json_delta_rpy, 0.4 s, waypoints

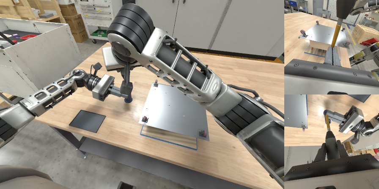R 429 170 289, 58 36 -73, -53 85 0, 34. L 428 181 153, 3 -97 -25, -100 -3 -1, 2. Base. Head 16 46. Camera 118 22 508, 67 19 -72, 27 -96 0

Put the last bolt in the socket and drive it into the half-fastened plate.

{"right": {"position": {"x": -0.6, "y": 0.0, "z": 0.7}, "rotation": {"roll": 0.0, "pitch": 0.2, "yaw": 0.0}, "grip": 0.00}, "left": {"rotation": {"roll": -0.1, "pitch": 0.0, "yaw": 0.0}, "grip": 0.15}, "base": {"forward": 0.1, "left": 0.1, "turn_left": 0.0}, "head": {"pan": 0.2, "tilt": 0.0}}
